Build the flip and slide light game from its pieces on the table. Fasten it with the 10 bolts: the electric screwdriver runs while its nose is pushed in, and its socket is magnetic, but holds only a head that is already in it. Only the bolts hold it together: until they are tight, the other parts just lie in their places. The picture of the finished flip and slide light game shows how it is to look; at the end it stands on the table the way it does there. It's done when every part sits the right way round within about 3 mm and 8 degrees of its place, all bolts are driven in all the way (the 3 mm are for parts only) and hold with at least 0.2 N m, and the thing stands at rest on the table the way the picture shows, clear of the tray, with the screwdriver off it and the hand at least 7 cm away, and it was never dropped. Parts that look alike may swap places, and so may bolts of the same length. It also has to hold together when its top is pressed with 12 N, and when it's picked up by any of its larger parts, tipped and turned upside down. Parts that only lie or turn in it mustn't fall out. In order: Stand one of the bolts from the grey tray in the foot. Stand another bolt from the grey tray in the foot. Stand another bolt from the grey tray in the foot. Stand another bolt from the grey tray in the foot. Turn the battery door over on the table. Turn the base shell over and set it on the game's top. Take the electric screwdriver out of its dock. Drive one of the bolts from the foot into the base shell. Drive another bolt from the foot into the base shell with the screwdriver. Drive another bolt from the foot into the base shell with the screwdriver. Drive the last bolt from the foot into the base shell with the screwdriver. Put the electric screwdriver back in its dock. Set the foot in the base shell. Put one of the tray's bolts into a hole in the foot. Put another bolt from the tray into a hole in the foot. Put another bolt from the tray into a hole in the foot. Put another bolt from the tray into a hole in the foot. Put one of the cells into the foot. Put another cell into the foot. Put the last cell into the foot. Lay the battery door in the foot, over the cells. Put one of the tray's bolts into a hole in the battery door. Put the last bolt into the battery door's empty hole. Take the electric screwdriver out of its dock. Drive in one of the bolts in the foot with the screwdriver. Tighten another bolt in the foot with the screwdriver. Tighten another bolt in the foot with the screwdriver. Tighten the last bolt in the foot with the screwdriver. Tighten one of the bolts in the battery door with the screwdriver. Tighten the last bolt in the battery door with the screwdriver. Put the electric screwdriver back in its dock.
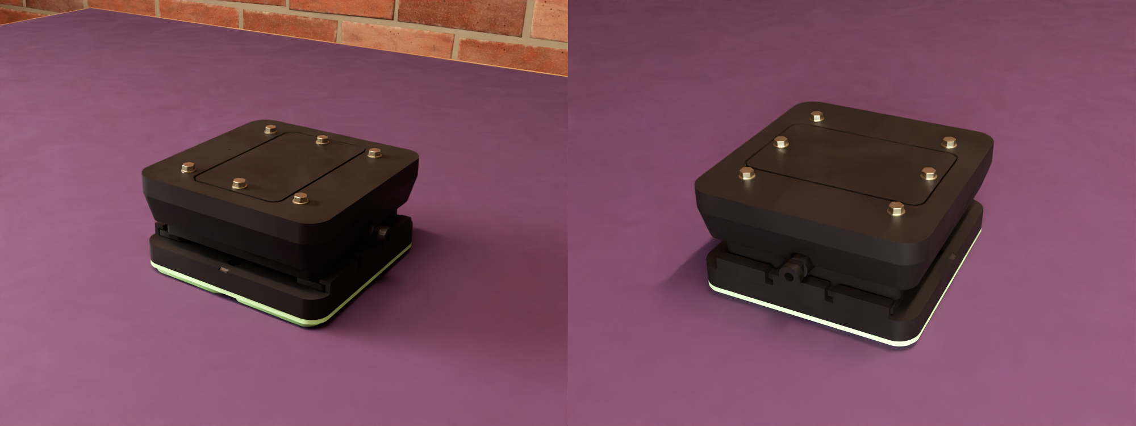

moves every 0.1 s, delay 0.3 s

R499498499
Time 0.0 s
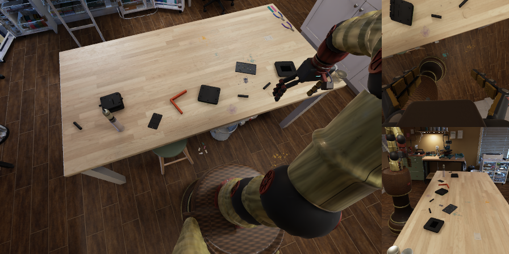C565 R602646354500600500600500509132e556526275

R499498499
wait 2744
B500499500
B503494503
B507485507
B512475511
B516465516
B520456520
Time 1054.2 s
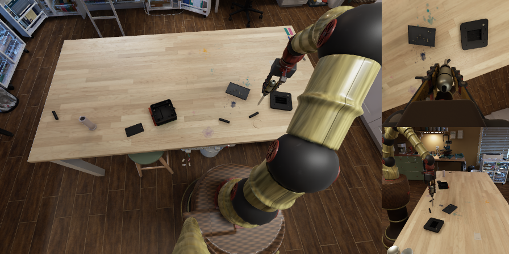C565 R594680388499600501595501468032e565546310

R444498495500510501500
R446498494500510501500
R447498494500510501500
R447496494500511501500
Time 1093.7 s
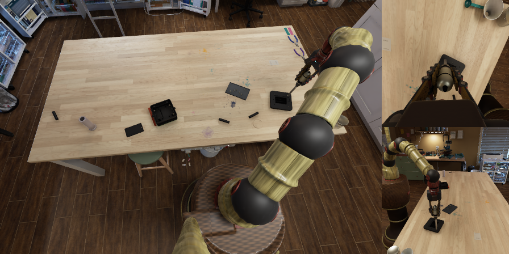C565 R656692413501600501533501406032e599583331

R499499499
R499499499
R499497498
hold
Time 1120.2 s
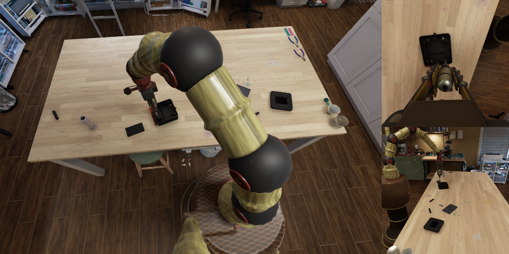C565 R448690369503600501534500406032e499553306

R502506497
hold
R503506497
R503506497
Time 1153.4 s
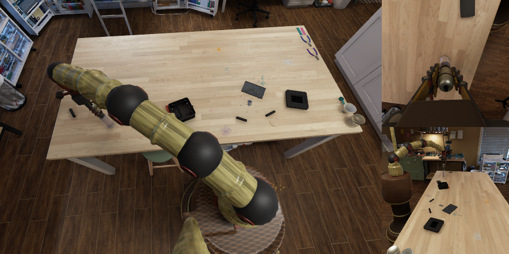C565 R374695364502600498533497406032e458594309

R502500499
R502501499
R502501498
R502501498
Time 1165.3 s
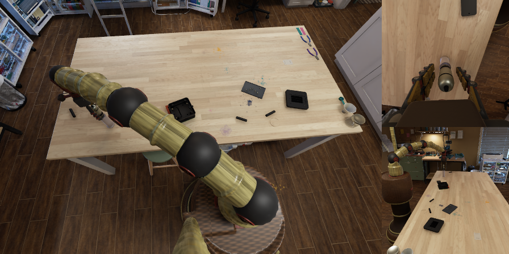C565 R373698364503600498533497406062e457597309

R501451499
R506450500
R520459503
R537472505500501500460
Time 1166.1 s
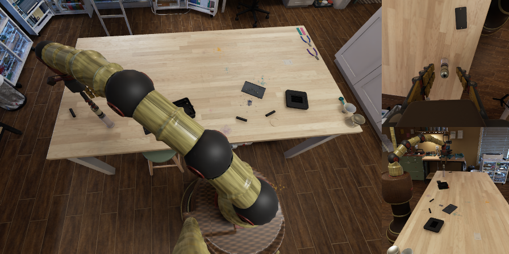C565 R386671366502600498531498405062e469574307

R555496507500503499500
R555497506500503499500
R556498506500503499500
R556499507500502499500
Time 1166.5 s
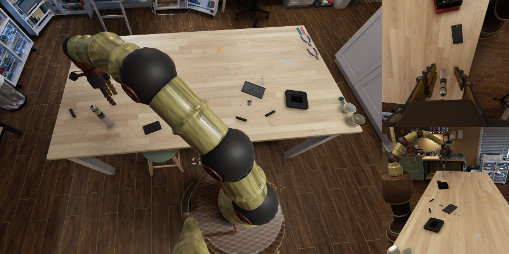C565 R407670370501600498527498404040e482560306

R556499507500503499500
R556499506
R556498505500503499500
R555497506500503499500
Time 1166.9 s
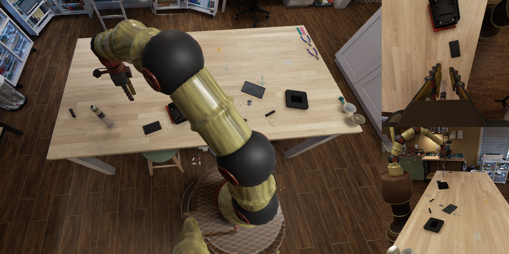C565 R430670373501600498524498403022e494552305

R555497506500503500500
R555498507500502500500
R555499507500502499500
R555499508500503499500
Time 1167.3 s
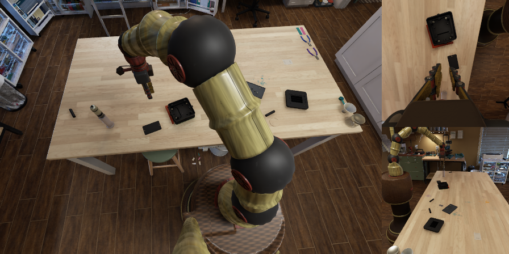C565 R452670376501600498520498402022e506546304

R555500507500503499500
R555500507500503499500
R555499507
R555499507500502499500
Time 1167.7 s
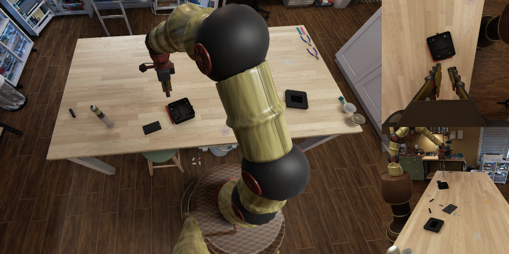C565 R474671379501600498516498401022e516542303

R555498507501503499500
R555498507501503499500
R555497507500503500500
R555497506500503500500
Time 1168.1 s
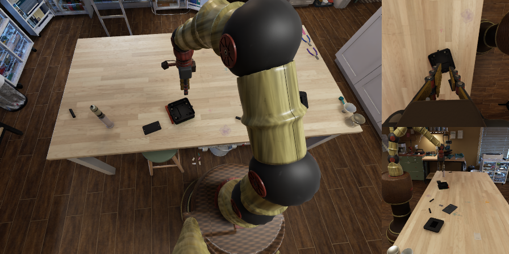C565 R496671382501600498513498401022e525540303

R555497507500502499500
R554497508500502499500
R555498508500503499500
R556498509501503499500
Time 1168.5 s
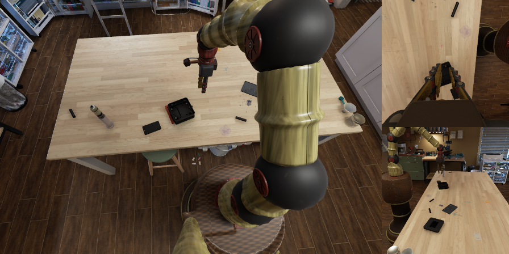C565 R518670385500600498509498400022e534539302

R556498508501503499500
R556498508
R555498508500502499500
R554498508500503499500
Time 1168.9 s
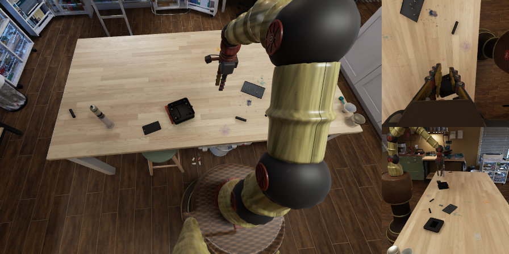C565 R537670388500600498505498400022e540539304

R555498508500503499500
R555499508500503499500
R554499508
R553499508501502499500
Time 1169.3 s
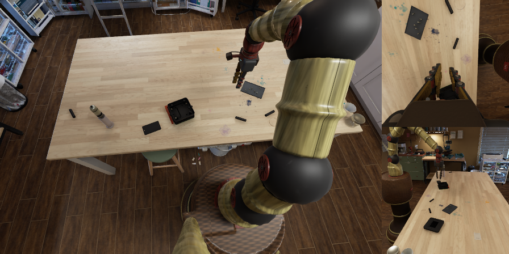C565 R562670392500600498501498400022e551541307

R554497507501503499500
R554497506501503499500
R554497506500503499500
R553499507500503499500
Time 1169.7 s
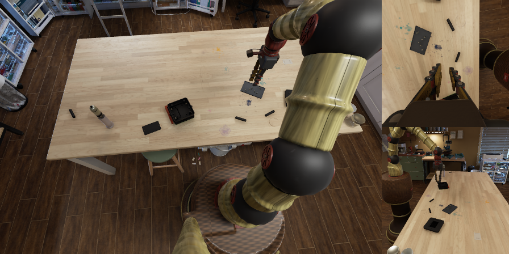C565 R584670396500600498497498400022e560544311

R554498509
R554498509501502499500
R554497509501503499500
R553498508501503499500
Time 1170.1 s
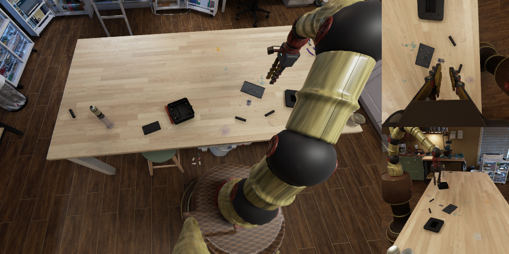C565 R607670399499600498494498400022e571549315

R553500508500503499500
R554502508500503499500
R553507508500503499500
R551512508501502499500
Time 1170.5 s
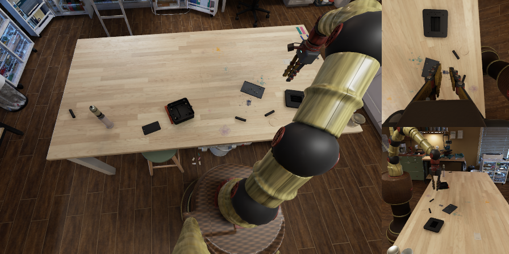C565 R629670403499600498490498401022e582557320

R548520507501502499500
R544527506501502499500
R538536504501502499500
R532542503501502499500
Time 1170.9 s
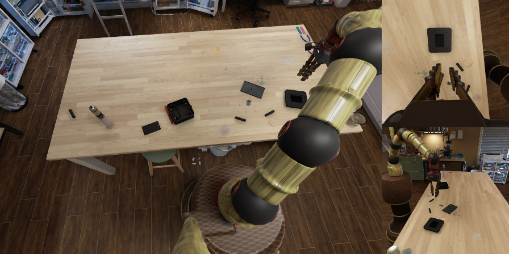C565 R648674406499600498487498401022e591566324

R525546502
R519548502
R512551501
R507551500501501499500
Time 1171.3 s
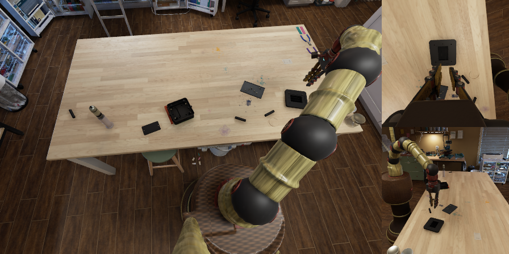C565 R663690408499600498484498401022e602583329

R503548499
R501539498
R499523498
R499509499
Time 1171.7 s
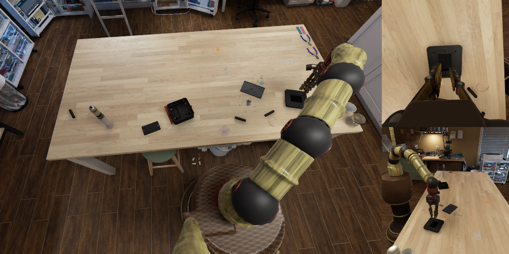C565 R669714408499600498483498402022e609602333

R498502500
R498502499500500499500
R498502499
R499501499
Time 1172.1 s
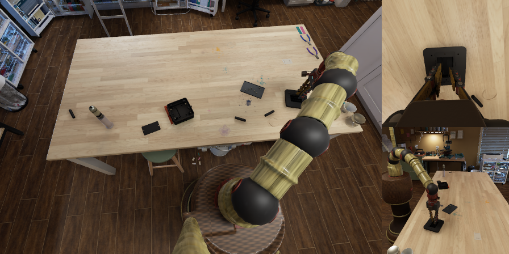C565 R669721408499600499483498402022e609607334

hold
hold
hold
hold
